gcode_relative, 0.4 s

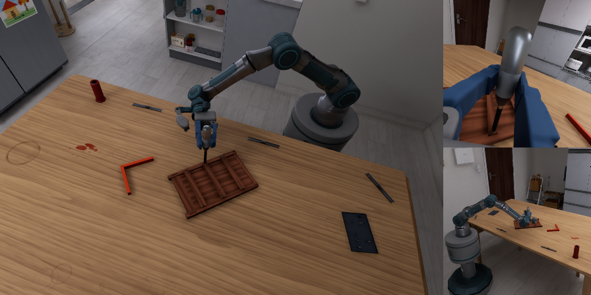R 577 -490 170, 91 40 -4, 40 -91 -1, 29. Base. Camera 1111 -303 887, -60 -13 -79, -32 94 9

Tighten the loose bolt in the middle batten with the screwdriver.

G91 G1 X-1.3 Y-1.3 Z-3.9 A0.0 B0.0 C0.0 S0.0
